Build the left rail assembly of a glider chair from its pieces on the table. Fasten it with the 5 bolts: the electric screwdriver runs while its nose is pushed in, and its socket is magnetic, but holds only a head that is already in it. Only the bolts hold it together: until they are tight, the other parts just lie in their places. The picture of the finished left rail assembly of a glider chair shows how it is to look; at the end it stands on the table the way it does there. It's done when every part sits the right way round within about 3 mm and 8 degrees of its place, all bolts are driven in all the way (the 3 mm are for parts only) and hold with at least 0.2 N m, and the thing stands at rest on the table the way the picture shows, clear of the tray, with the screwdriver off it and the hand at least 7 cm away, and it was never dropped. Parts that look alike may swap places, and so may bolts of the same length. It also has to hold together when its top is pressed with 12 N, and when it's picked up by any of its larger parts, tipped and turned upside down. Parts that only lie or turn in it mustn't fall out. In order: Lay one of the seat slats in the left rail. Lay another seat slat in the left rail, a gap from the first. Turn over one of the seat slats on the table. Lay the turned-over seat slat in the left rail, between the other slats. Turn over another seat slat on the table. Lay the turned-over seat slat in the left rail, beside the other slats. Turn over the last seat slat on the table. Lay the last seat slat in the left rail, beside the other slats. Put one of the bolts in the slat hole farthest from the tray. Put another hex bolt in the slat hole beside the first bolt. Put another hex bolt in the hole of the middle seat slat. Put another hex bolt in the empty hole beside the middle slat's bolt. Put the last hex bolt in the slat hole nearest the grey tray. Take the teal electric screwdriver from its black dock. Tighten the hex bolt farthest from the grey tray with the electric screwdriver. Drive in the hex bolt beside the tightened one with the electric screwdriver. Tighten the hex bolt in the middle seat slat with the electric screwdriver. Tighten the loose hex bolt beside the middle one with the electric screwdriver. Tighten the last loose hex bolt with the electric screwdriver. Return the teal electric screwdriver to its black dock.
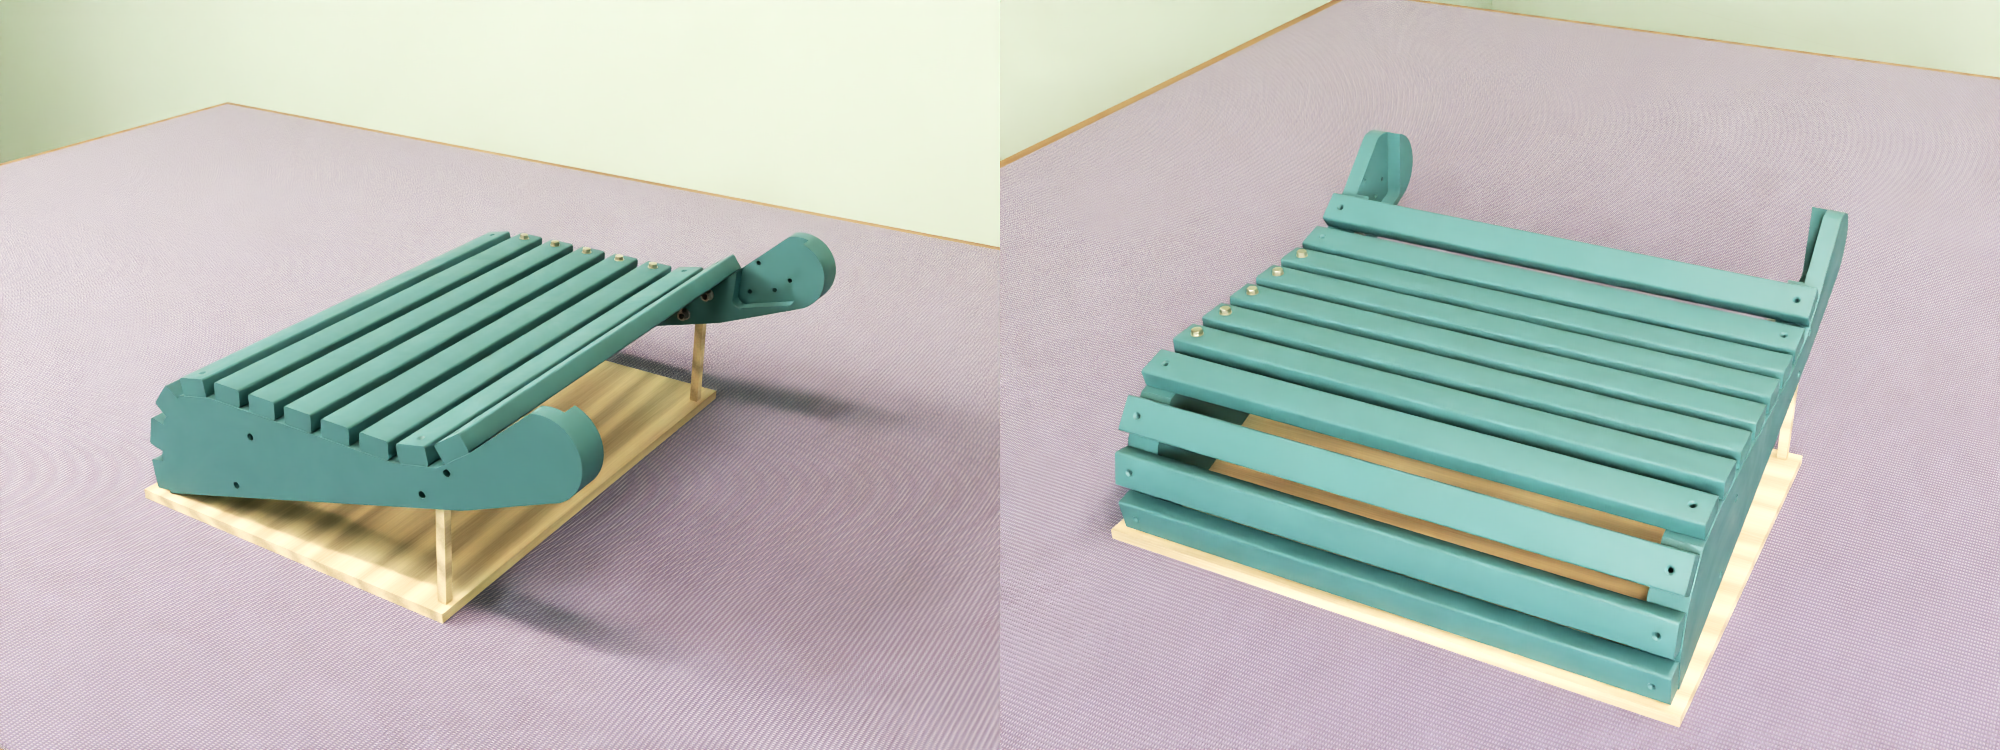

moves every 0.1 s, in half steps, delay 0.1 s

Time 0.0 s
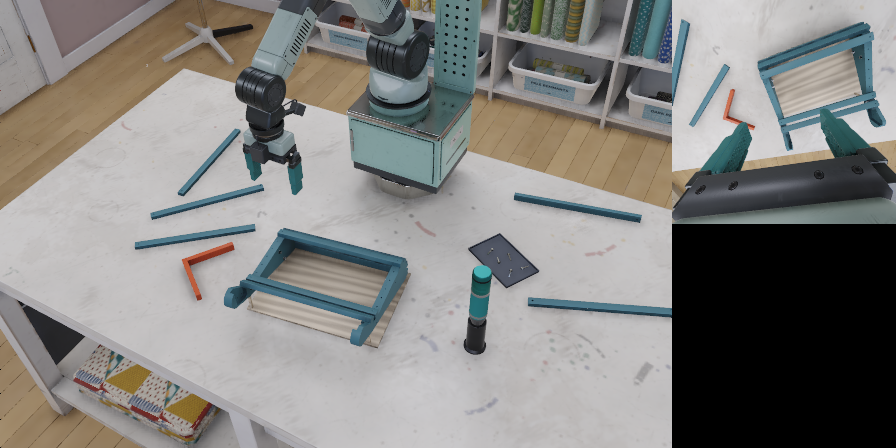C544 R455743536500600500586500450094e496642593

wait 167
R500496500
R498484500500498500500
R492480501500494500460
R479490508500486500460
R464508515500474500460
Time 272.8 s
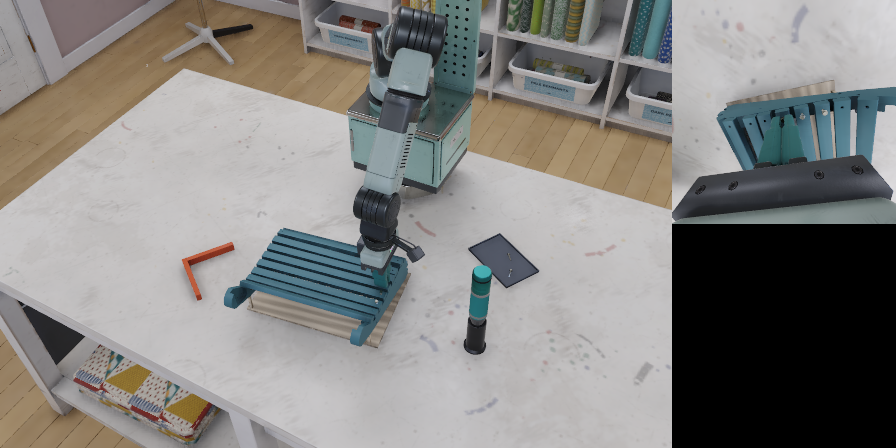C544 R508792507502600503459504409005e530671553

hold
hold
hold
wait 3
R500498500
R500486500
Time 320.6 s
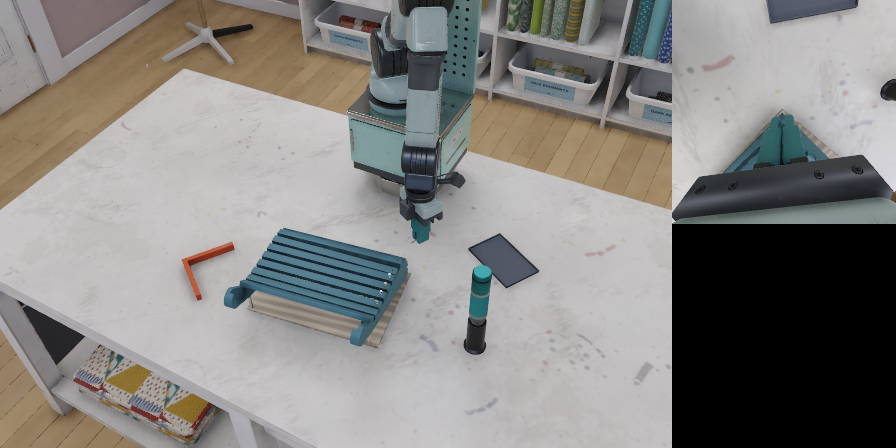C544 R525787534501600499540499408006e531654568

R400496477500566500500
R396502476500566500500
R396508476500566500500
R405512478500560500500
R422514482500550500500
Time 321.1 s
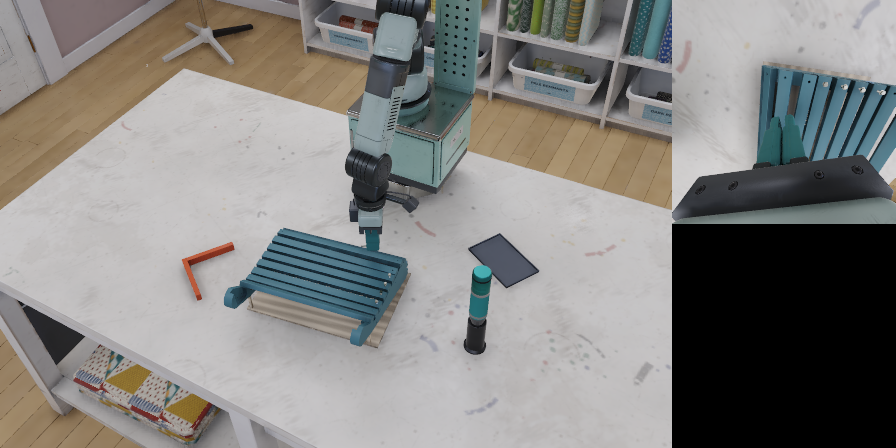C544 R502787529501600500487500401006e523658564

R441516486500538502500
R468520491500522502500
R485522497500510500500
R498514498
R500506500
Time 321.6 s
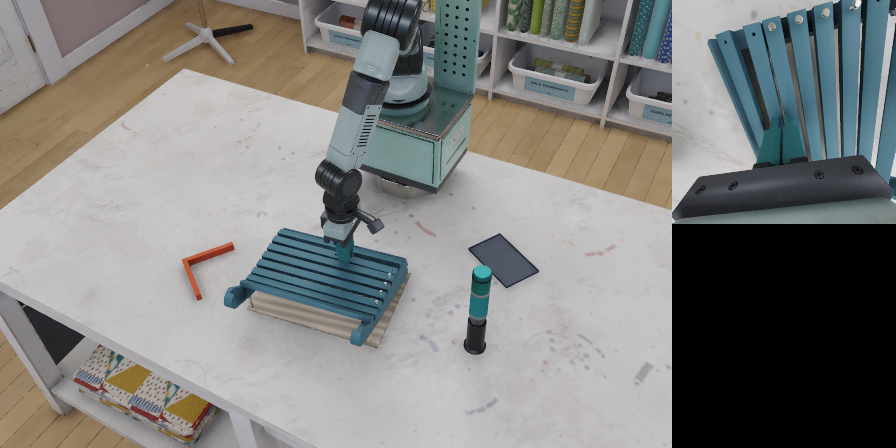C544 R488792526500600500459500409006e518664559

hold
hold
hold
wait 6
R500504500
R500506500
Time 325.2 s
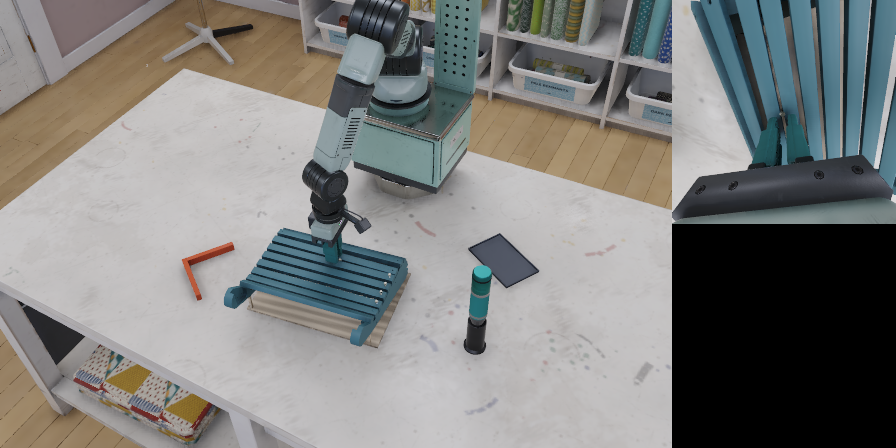C544 R482794529500600500461500408013e512665559

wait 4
R502502500
hold
R506502497
R508500497
R508500497
R504500497
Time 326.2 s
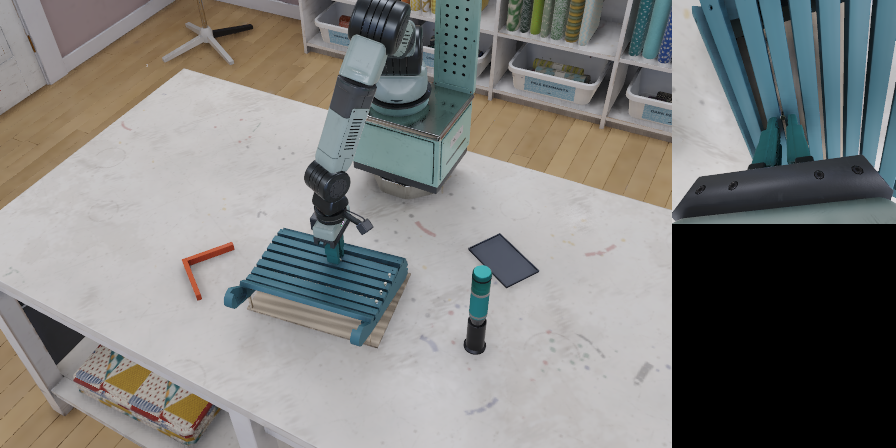C544 R483794528500600500461500408013e512665558

R502502498
R502502500500500500487
R500500500
hold
hold
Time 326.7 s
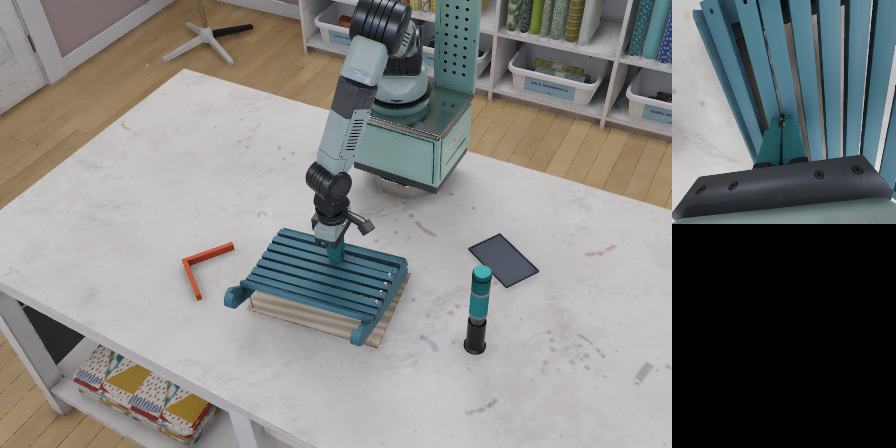C544 R483794528500600500461500408005e513665558

hold
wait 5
Re492498503
hold
hold
hold
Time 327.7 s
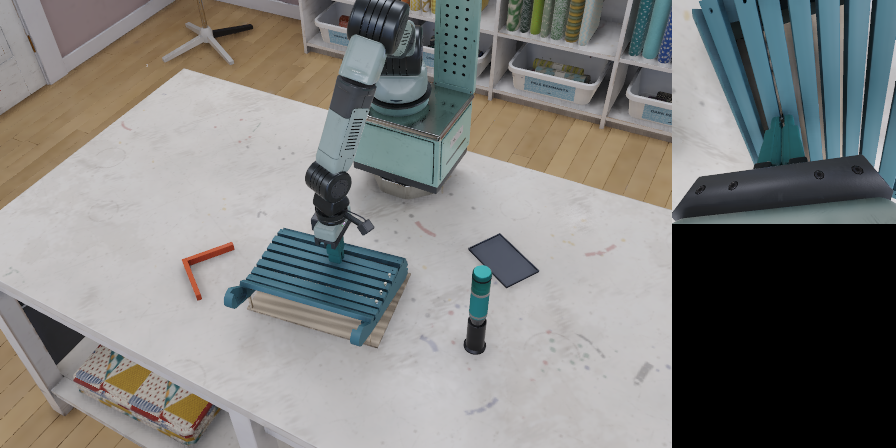C544 R483794528500600500461500408005e512665558

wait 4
R500494500
R500484500
R502468500
R506458499
R525466491
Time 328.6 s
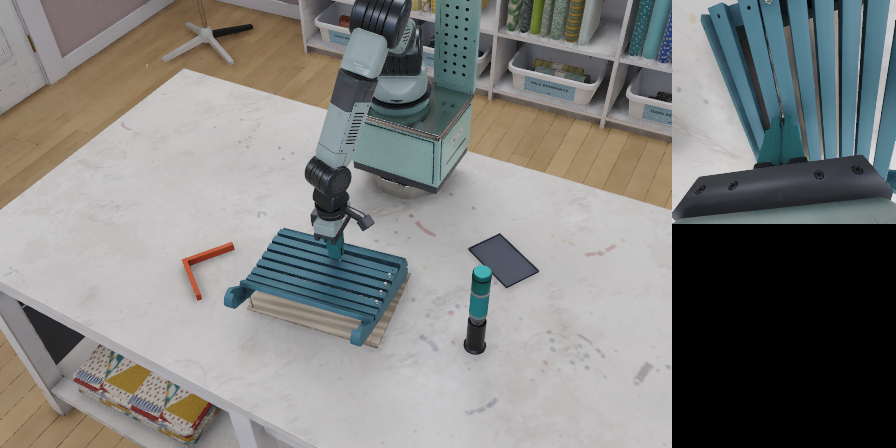C544 R484788528500600500461500408005e514661561

R548484483
R577498476
R594500471
R598500470
R592500471
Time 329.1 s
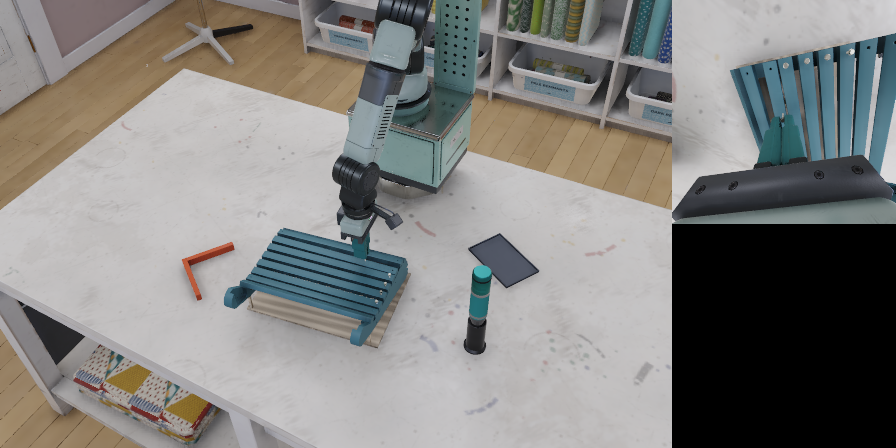C544 R503786522500600500461500408005e528660561

R564504481
R536510487
R513508496
hold
R500500500
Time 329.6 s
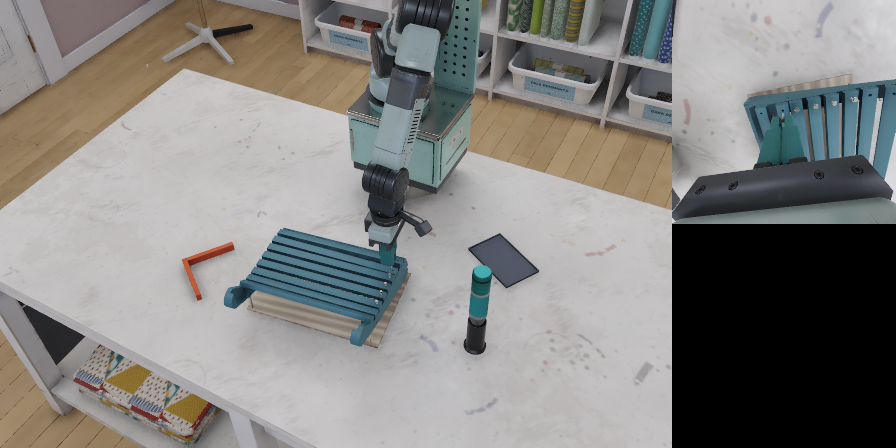C544 R512788519500600500461500408005e534662561

hold
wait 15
R500502500
R502504500
R502506500
R502506500
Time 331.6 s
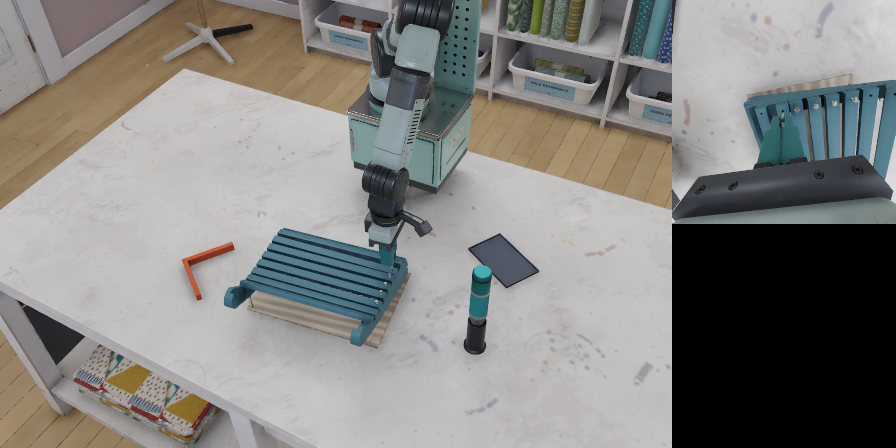C544 R512788519501600500461500408005e534662560

R502508500
R502506500
R502506500
R500504500
R500504500
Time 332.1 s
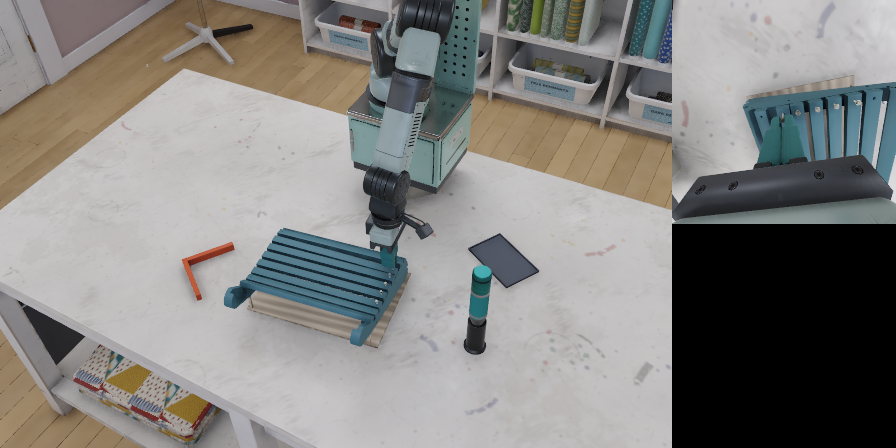C544 R513790518500600500461500408005e534663559

R500506500
R500506502
R501504504
R503504506
R503504506
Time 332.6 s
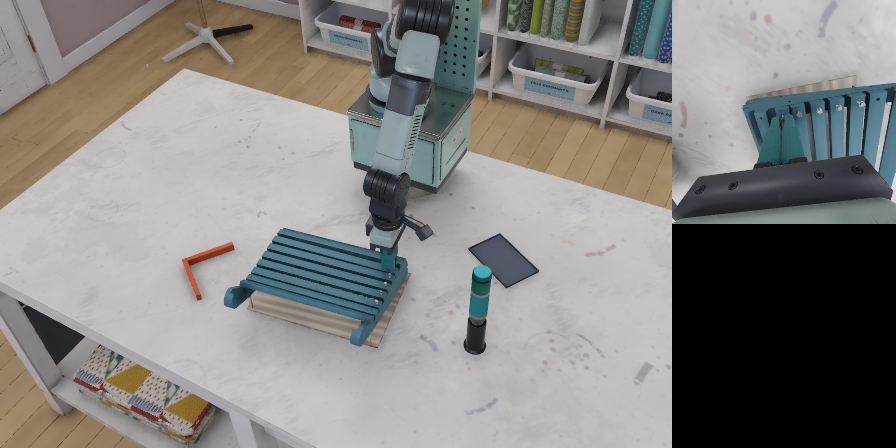C544 R513791519500600500461500408005e533664559

R503504504
R500504502
R500504502
R500504502
R500504500
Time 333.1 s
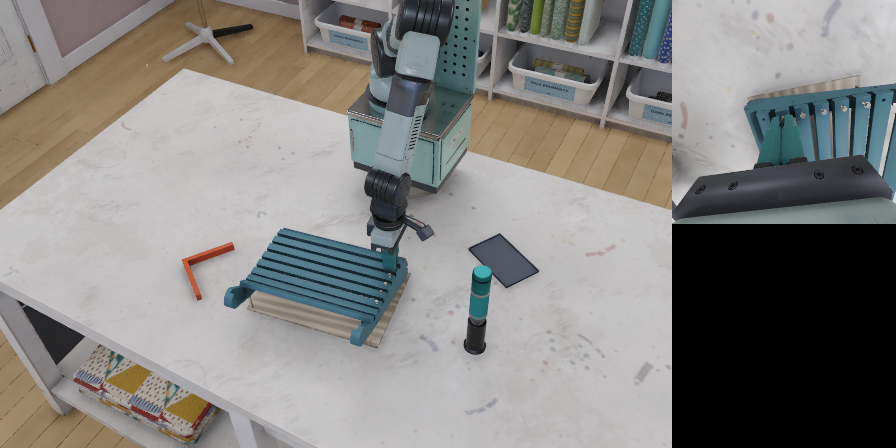C544 R513792520500600500461500408005e533664559

hold
R500500500
hold
hold
hold
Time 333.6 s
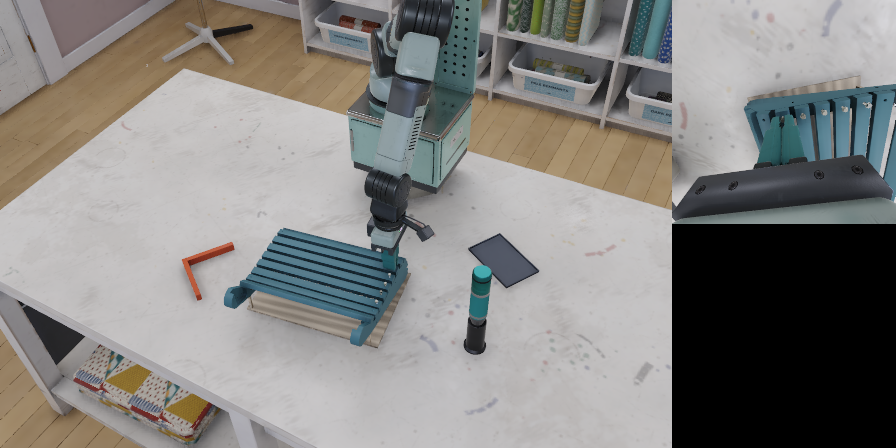C544 R513792520500600500461500408005e533664559

hold
hold
hold
R500500500500500500514
R500500500500500500506
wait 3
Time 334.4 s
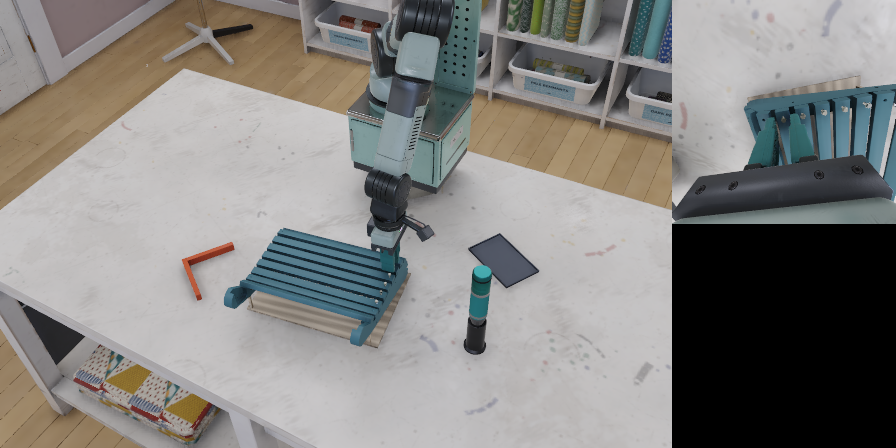C544 R513792520500600500461500408015e533664559

hold
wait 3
R500490500
R500476500
R500466500
R500464500
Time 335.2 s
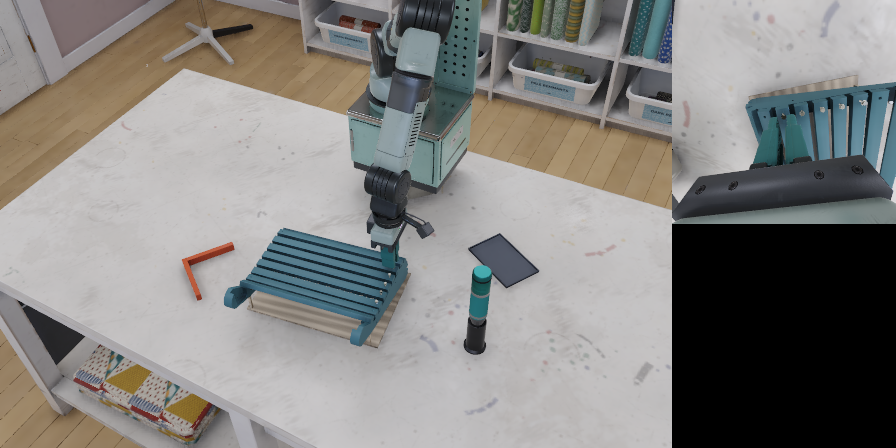C544 R513788520500600500461500408011e534662561

R500474500
hold
hold
hold
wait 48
R502494500500500500540
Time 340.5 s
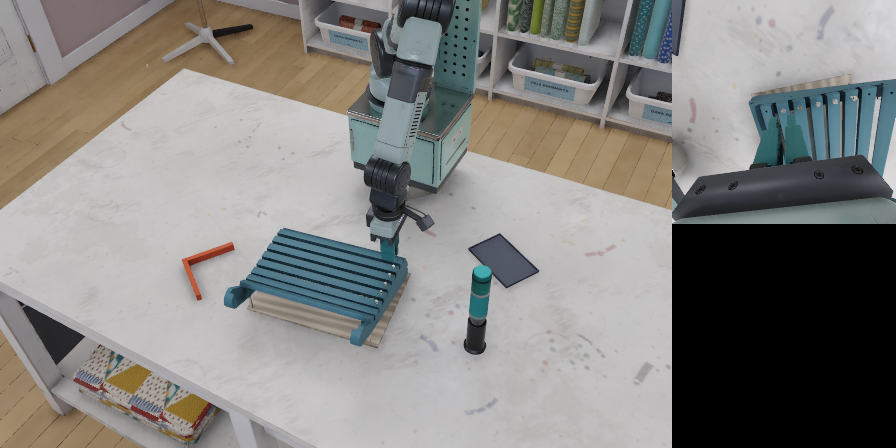C544 R513785520500600500461500408011e535660563

R504484497500500500540
R514470489500498500540
R534456472500494500540
R549446457500490500534
R560440447500488500500
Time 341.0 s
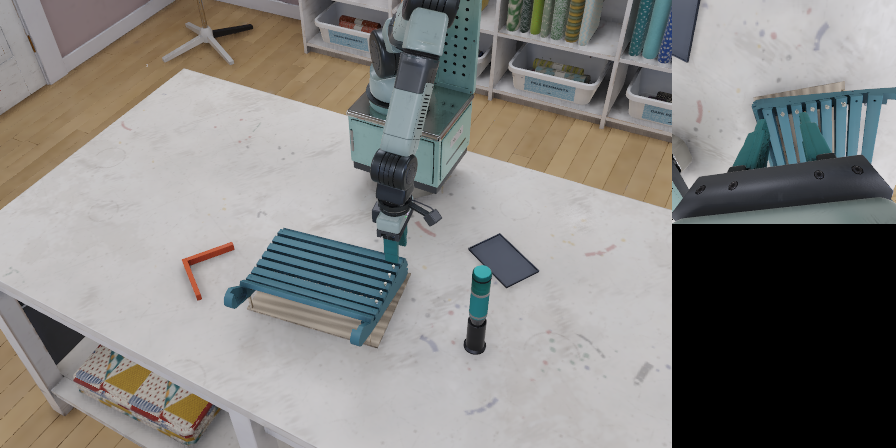C544 R520776515501600500465500406057e539657566

R561440442500490500500
R566440439500488500500
R566442439500488500500
R568444439500488500500
R568448439500488500500
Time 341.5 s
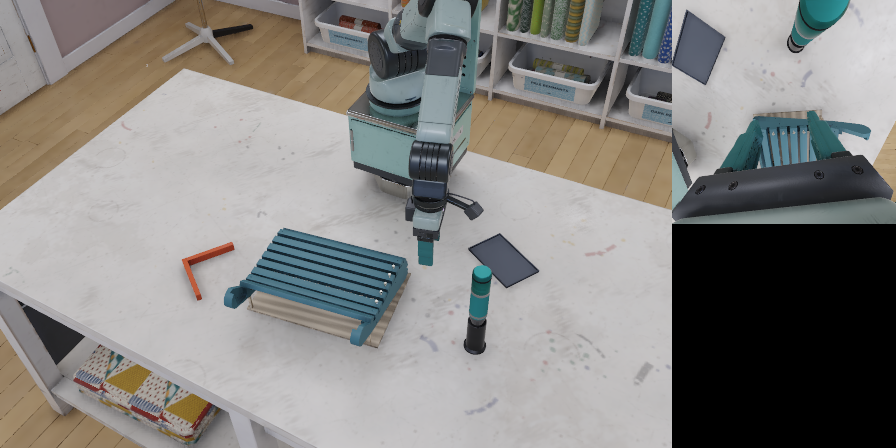C544 R536761499501600500475500403062e547658567

R570452439500486500500
R568456439500486500500
R567468441500482500500
R554484452498480500500
R537498467498482498500
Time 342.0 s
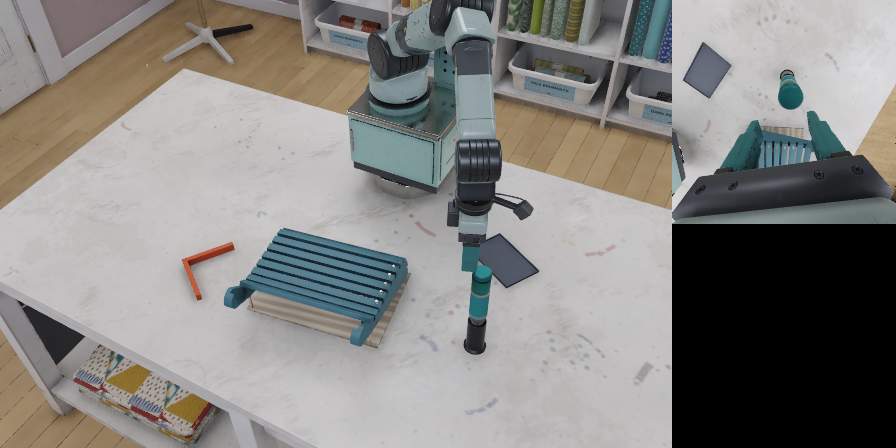C544 R553751484500600500489500401062e551667562

R519506482500488498500
R507506495500494500500
hold
hold
hold
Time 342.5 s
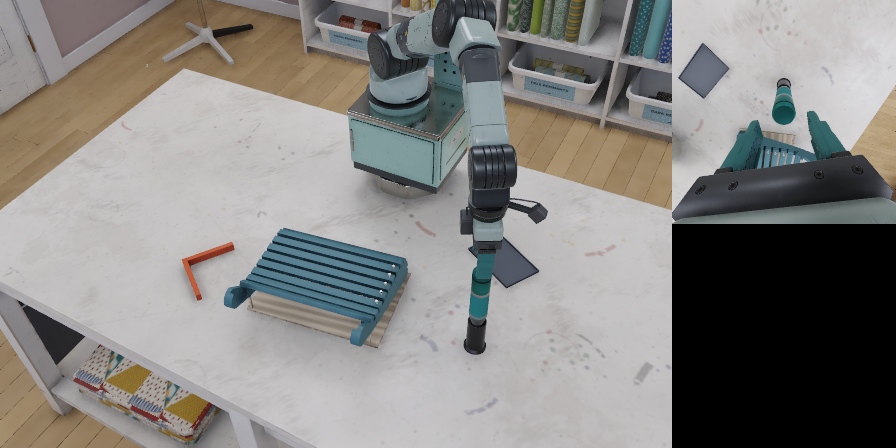C544 R556752482500600500495500400062e552669560

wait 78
R502508498
R504520497
R504538499
R504556501
R504568499
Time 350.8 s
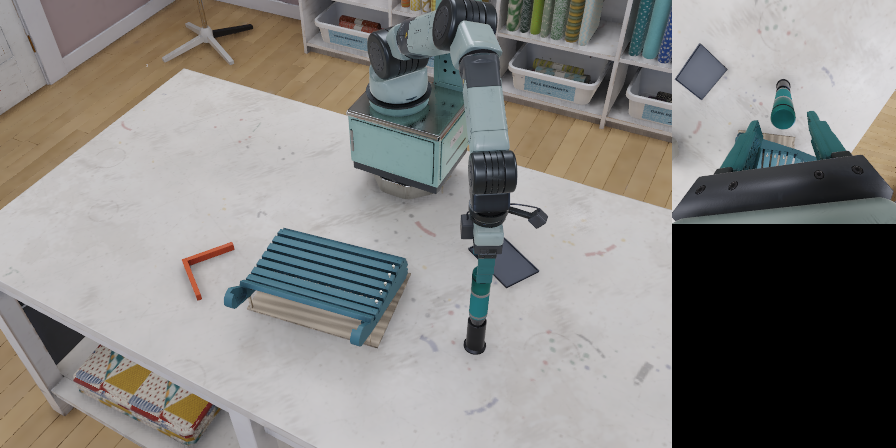C544 R556757482500600500495500400062e553672558

R502574500
R500566500
R500558502
R500546502
R500532500
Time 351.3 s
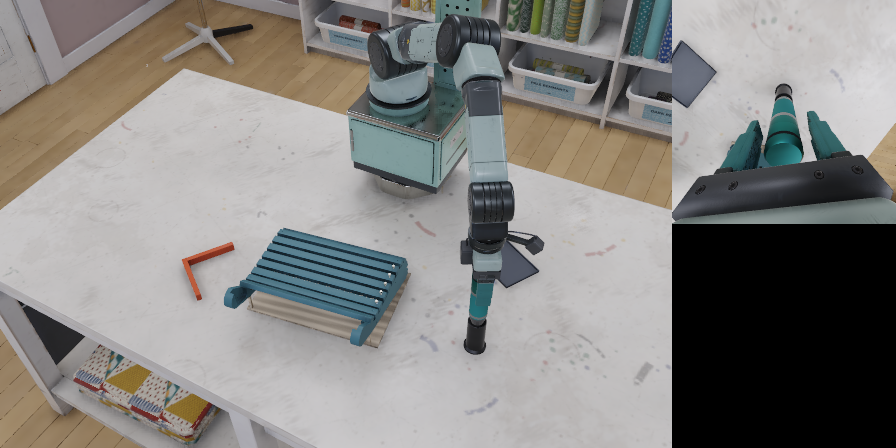C544 R557773482500600500495500400062e554678555

R500514498
hold
R500500500
R500500500500500500460
R500500500500500500460
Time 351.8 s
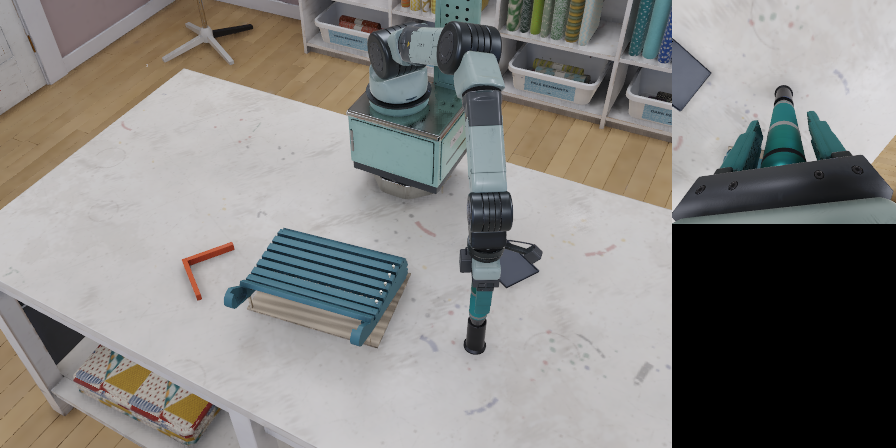C544 R557777482500600500495500400062e554680554

R500500500500500500460
R500500500500500500460
R500500500500500500490
R500500500500500500490
R500500500500500500490
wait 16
R500496500
R500484498
R500464498
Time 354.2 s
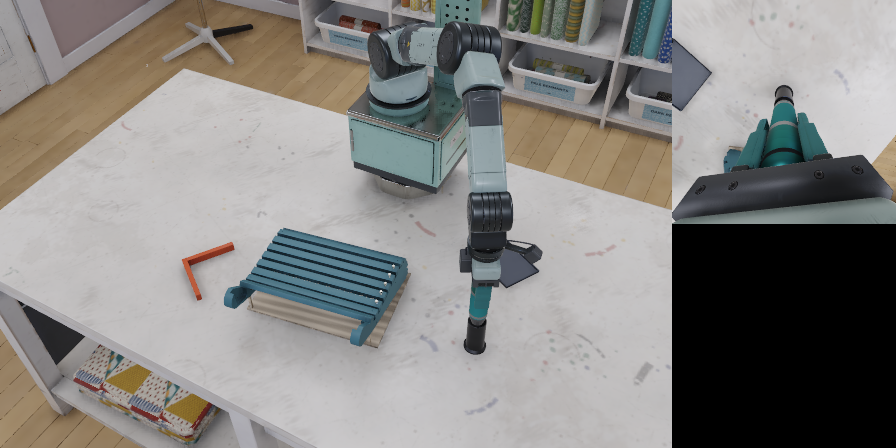C544 R557777482500600500495500400038e554679554

R500434498
R502410500
R502398498
R498404500
R487430504500502500500
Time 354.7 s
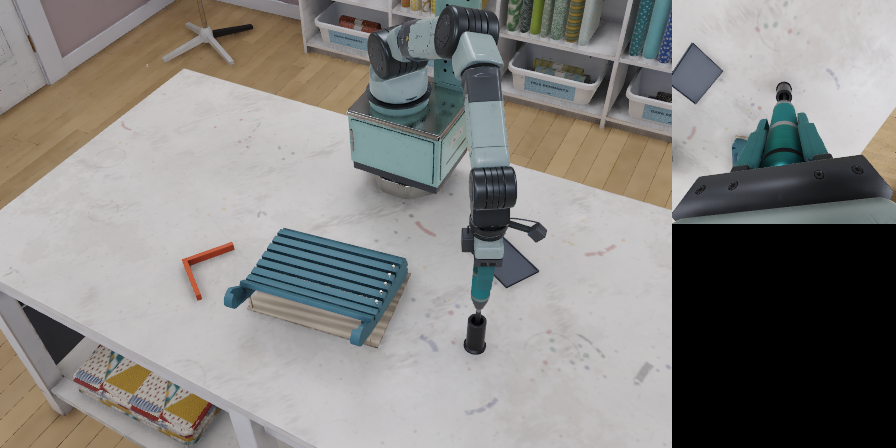C544 R557760482500600500495500400038e553672558

R471452507500504500500
R442476514500510500500
R416488521500514500500
R397492527500518500500e468470514
R393492527500518500500
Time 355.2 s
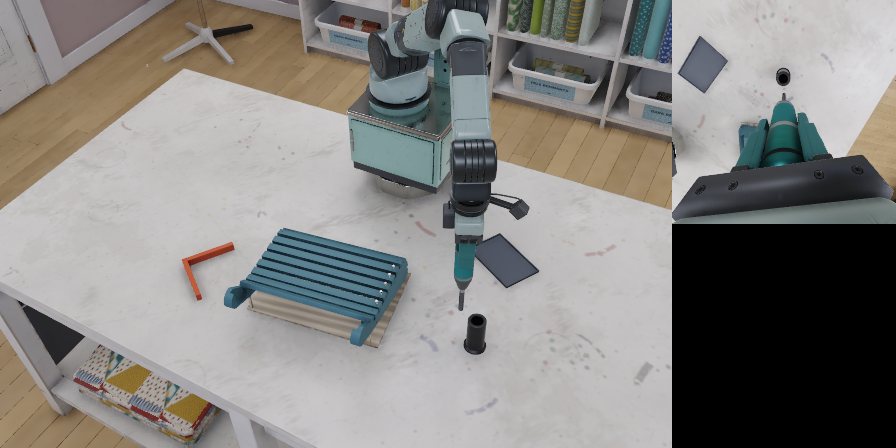C544 R543750485500600500487500401038e546663563

R391492528500518500500
R391494528500518500500
R390494530500520500500
R393494527500518502500
R405492523502516502500
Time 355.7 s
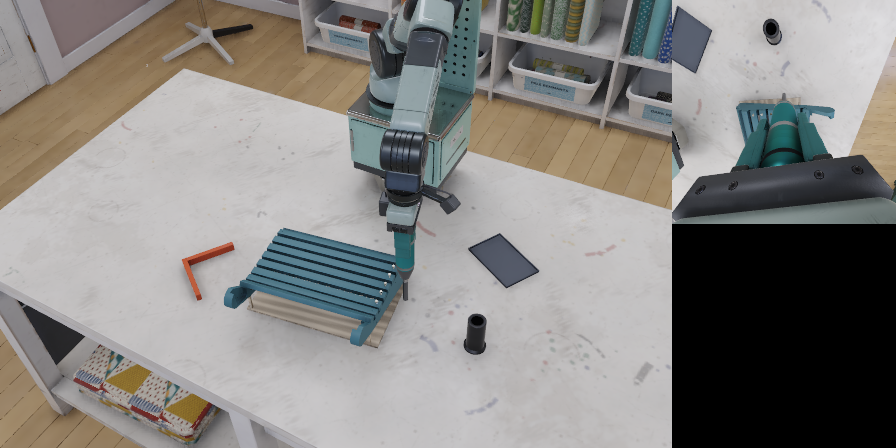C544 R514749493500600499470499405038e535657565

R424496520502514500500
R451508513
R477516506500504500500
R492512501
hold
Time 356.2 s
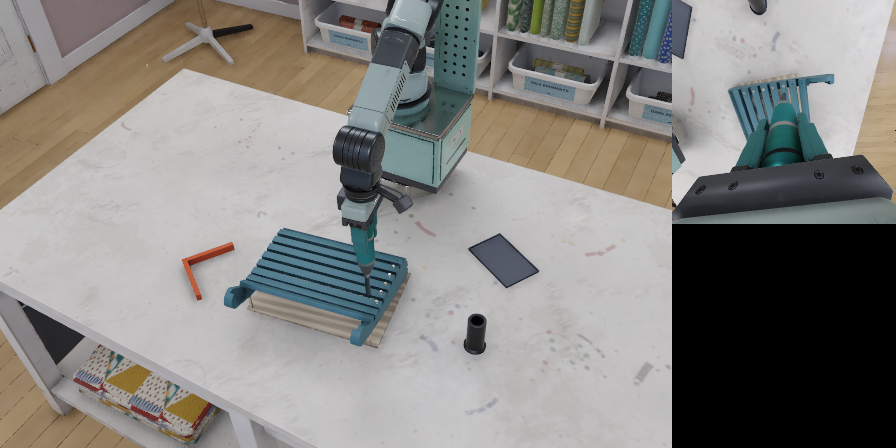C544 R500751496500600500462500407038e530658564

hold
hold
hold
hold
hold
hold
R500498500
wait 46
R502494500
R504490499
R511490494
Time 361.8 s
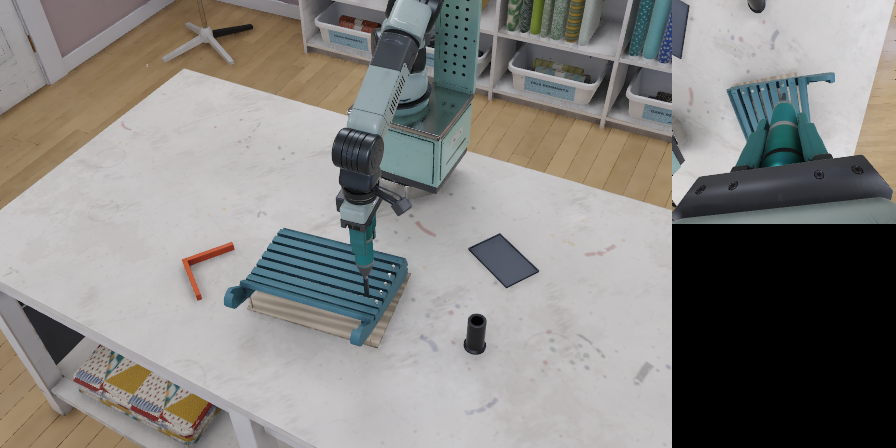C544 R500751496500600500462500407038e530658564

R521498490
R527506489
R521510492498500500500
R511506496
hold
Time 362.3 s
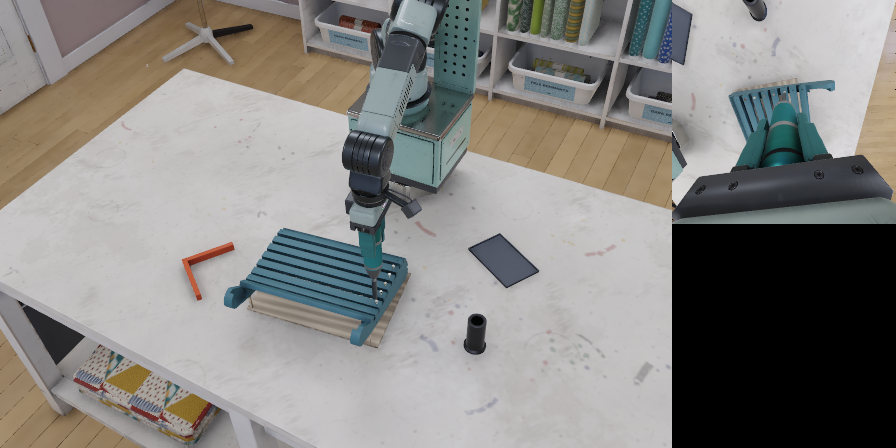C544 R505752494500600500462500407038e532659563

R502498500
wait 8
R498498500
R498500500
R498502500
R500502500
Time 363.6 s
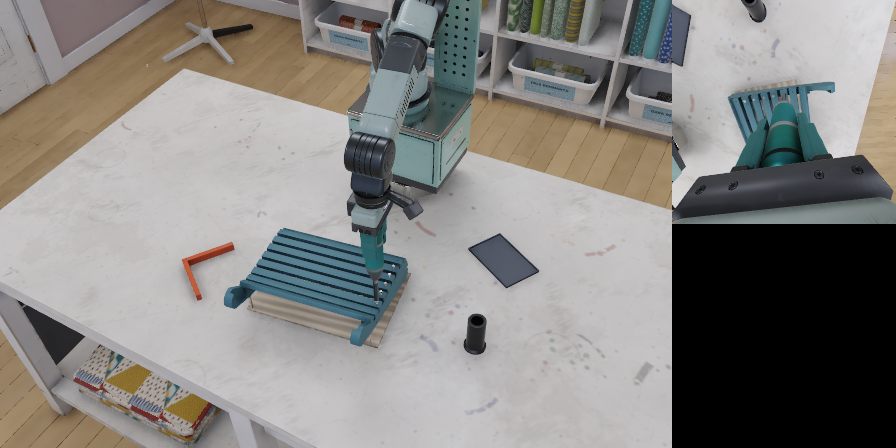C544 R505752494500600499462499407038e532659563

R500502500
hold
R500500500
R500502500
hold
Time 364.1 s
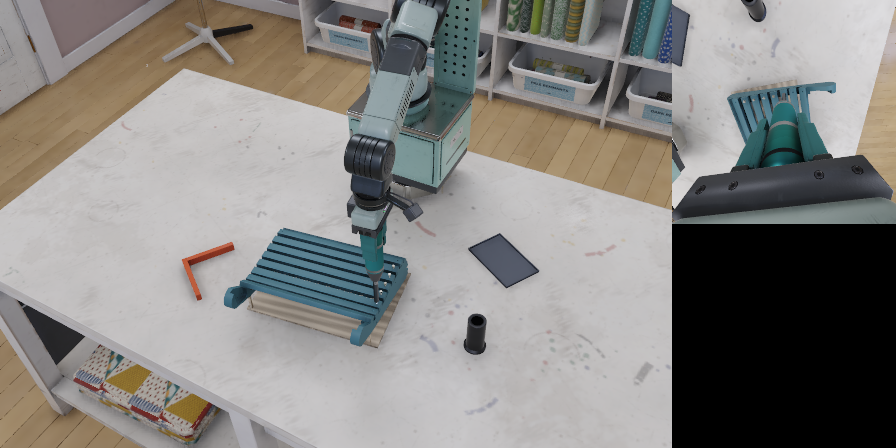C544 R505754494500600499462499407038e532659563

R500500500
R500498500
hold
hold
hold
hold
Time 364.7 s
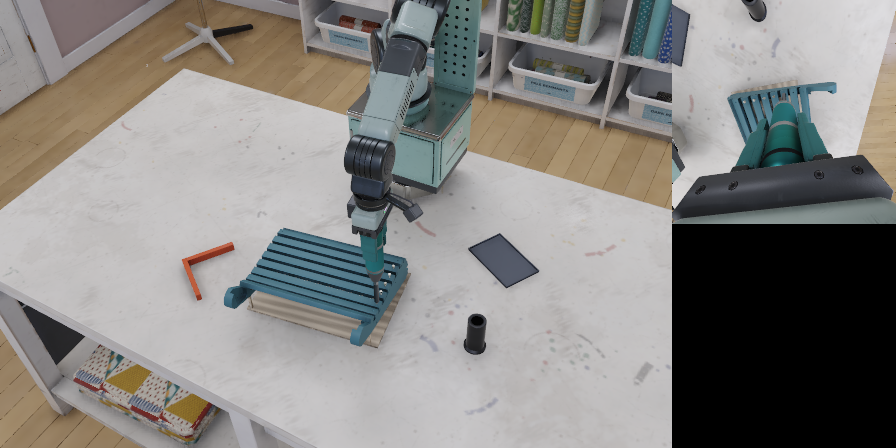C544 R505754494500600500462500407038e532659563

hold
hold
hold
R500500500
R500504500
hold
R500506500
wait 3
R500504500
